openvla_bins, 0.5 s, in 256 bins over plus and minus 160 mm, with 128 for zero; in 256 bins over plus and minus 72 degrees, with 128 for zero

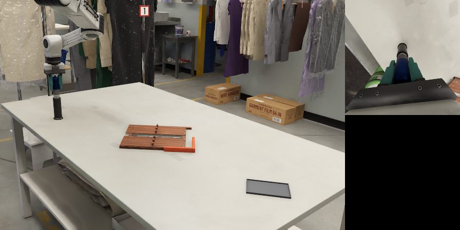R -592 -140 1879, -2 95 31, 89 -13 44, 34. Base. Camera 644, 3 -95 -32

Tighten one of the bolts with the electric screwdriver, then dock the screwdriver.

129 111 123 128 128 128 0 128 128 128
